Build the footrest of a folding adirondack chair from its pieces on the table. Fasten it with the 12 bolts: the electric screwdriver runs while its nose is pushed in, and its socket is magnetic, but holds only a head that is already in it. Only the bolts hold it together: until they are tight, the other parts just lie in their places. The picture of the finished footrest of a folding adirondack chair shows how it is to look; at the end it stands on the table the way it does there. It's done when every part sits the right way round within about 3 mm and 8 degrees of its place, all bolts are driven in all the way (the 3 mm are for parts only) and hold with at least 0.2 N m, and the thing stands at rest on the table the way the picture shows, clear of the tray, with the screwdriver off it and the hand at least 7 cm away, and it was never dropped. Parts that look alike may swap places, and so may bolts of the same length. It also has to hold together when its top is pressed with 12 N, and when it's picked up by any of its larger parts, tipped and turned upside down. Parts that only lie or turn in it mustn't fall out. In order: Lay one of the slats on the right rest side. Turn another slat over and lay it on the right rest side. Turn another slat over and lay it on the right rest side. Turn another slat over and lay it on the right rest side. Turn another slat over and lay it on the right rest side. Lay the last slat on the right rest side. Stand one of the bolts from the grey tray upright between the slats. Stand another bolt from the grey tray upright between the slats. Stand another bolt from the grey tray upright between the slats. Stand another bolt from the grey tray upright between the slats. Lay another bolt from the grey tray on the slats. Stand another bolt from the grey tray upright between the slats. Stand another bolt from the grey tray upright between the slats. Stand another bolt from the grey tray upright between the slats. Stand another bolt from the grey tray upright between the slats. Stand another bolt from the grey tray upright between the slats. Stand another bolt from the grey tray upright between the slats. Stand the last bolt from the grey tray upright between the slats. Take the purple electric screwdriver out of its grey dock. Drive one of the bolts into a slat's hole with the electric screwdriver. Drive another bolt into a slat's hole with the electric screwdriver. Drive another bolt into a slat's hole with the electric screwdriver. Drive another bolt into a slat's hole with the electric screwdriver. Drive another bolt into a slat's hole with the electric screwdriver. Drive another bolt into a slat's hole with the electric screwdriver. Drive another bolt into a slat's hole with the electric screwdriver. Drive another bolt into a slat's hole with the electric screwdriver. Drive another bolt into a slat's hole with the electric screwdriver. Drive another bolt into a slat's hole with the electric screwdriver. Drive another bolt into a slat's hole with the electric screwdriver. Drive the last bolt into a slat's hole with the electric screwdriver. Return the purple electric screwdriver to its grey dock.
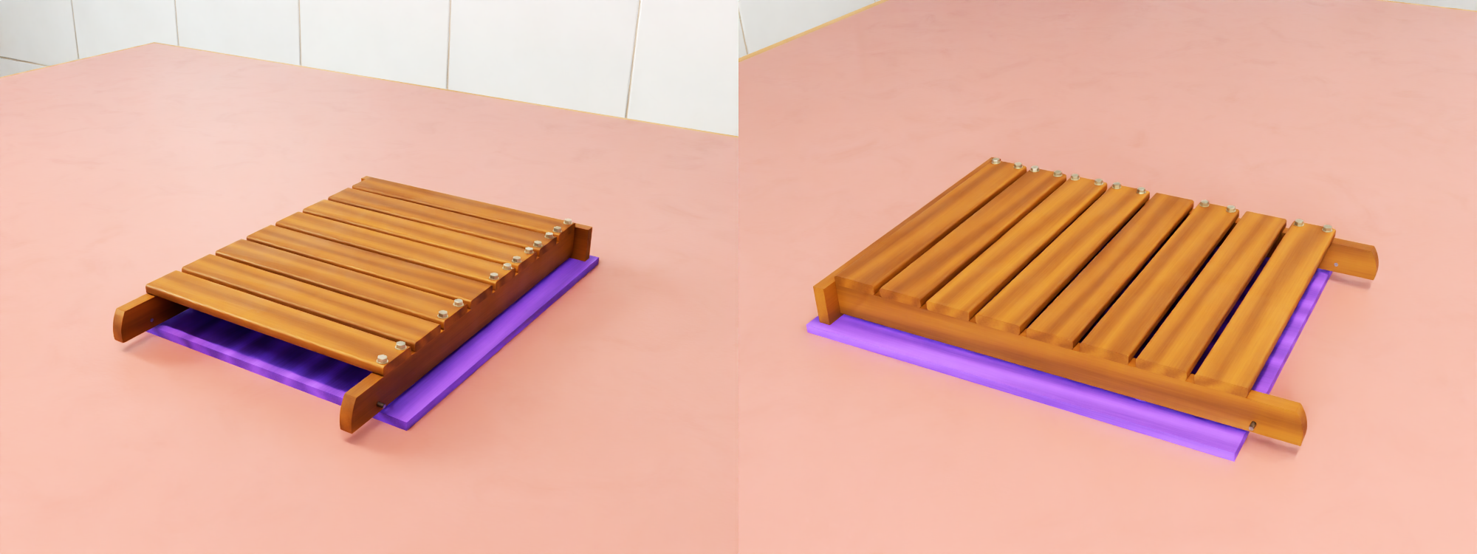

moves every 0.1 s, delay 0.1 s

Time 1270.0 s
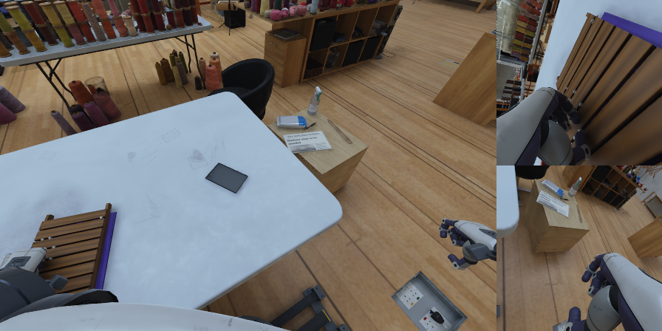C549 R628641297500600500521500598027t516518607i516576607m506544575r490540566l479539559e619601191 L350664287458590489525500403005t517468606i518439608m506457574r490459566l478461559e405607193 E512549

L500495499i499497500
L503490503
L508487508501499499500
L520490518501496498500t500499501i500501500
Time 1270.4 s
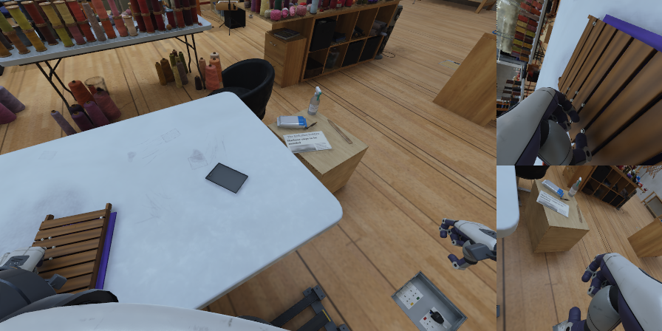C549 R628640297500600500521500598027t516518607i516576607m506544575r490540566l479539559e619601191 L351661287458590489525500403009t517470606i518436608m506457574r490459566l478461559e405607192 E512549

L532496528502493497500
L540501534503491496500t500498499i500503499
L543502536503491496500t501496498i501504498m500500497r500500497l501499498
L545501535503491496500t500499500i500501500m500499500r500500501l501500500e516527532
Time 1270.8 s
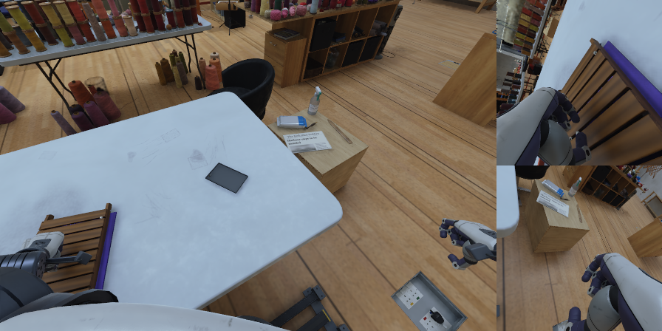C549 R628640297500600500521500598027t516518607i516576607m506544575r490540566l479539559e619601191 L363660298463592489534502406006t517468606i518437608m506457574r490459566l478461559e410616199 E512549

L545500535503491496500m500500501r500500501l500500501e513523532
L544500535503491495500m500500502e510520534
L542502537503491495500t500501500e507519537
L542501538503491496500
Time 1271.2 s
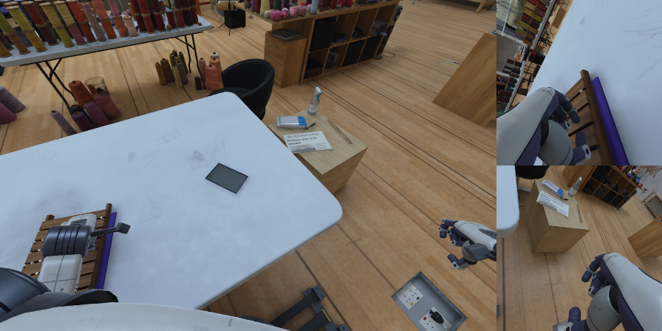C549 R628641297500600500521500598027t516518607i516576607m506544575r490540566l479539559e619601191 L383661314471595488547503412006t517468606i518438608m506457574r490459566l479461560e417628216 E512549

L542501537503491496500e507516540
L542500536503491495500e509514540
L540500535503491496500e508511540
L541500535504491495500e511510541
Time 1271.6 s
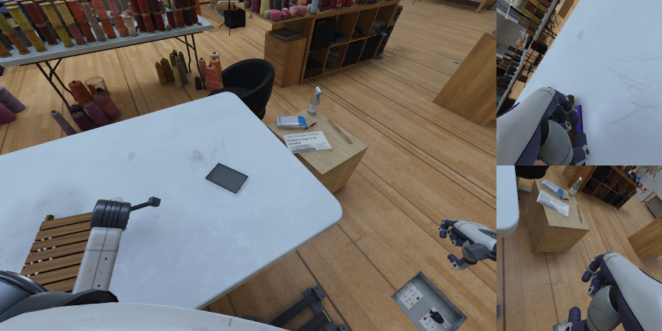C549 R628641297500600500521500598027t516518607i516576607m506544575r490540566l479539559e619601191 L400661328478597489558504419006t517468606i518438608m506457574r490459566l479461560e421634232 E512549

L542500535503491496500e515509541
L542500535503491496500i500501500e513506542
L543501536503491496500e516504543
L542502536503491495500e511500543
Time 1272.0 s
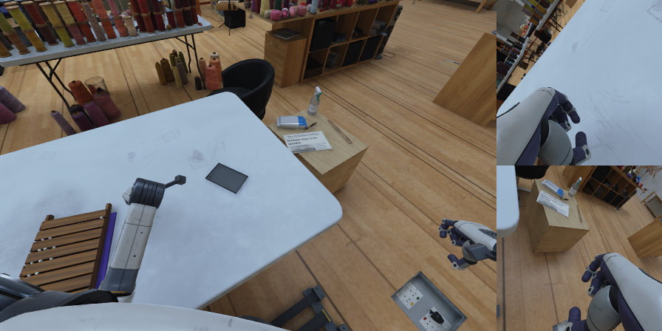C549 R628641297500600500521500598027t516518607i516576607m506544575r490540566l479539559e619601191 L414661340483598491567504426006t517468606i518438608m506457574r490459566l479461560e425637244 E512549

L542503536503491495500e511498543
L542502536504491496500e511496543
L542502535504491496500e516495541
L543501534503491495500e519492541
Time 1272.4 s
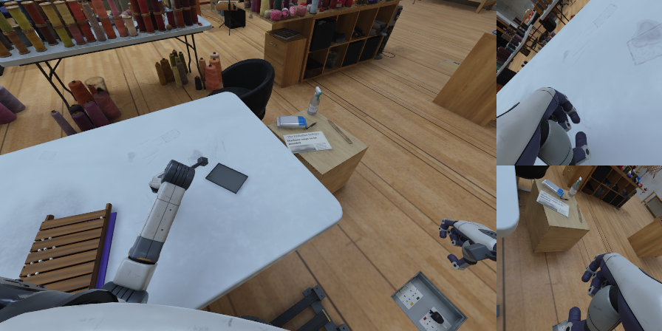C549 R628641297500600500521500598027t516518607i516576607m506544575r490540566l479539559e619601191 L433662356491599494577503436006t517468606i518438608m506457574r490459566l479461560e431636266 E512549

L544500533503491495500
L542500532503492496500
L539501529503492496500
L531500524503494497500
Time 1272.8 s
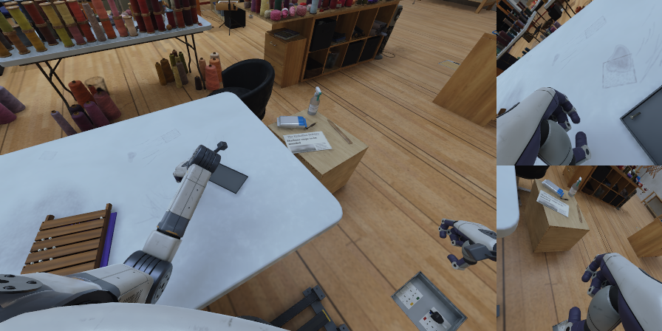C549 R628641297500600500521500598027t516518607i516576607m506544575r490540566l479539559e619601191 L448662367496600496583501444006t517468606i518438608m506457574r490459566l479461560e440633277 E512549

L524500519502495497500
L517500514502497498500
L512501510501498499500
L507501506501499499500
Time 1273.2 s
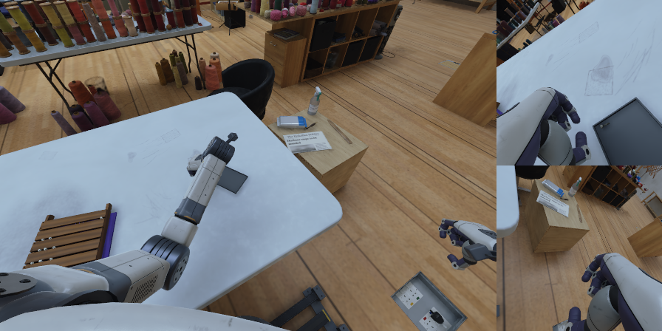C549 R628641297500600500521500598027t516518607i516576607m506544575r490540566l479539559e619601191 L458663375500600499587500450006t517468606i518438608m506457574r490459566l479461560e451629285 E512549

L504501504
hold
L501500500500499500500
hold
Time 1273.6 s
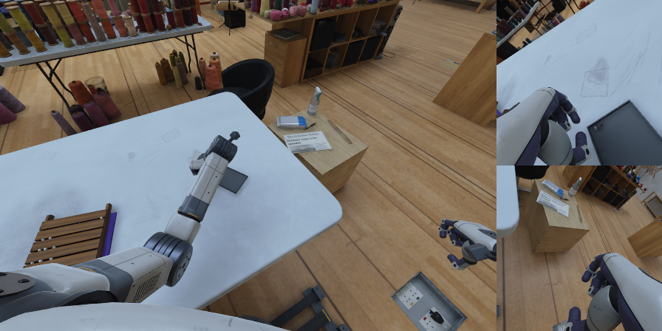C549 R628641297500600500521500598027t516518607i516576607m506544575r490540566l479539559e619601191 L459663376501600500587499451006t517468606i518438608m506457574r490459566l479461560e451629286 E512549

L500500500
hold
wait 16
L502500500499500498500t499507502i499493500
L506501501497500495500
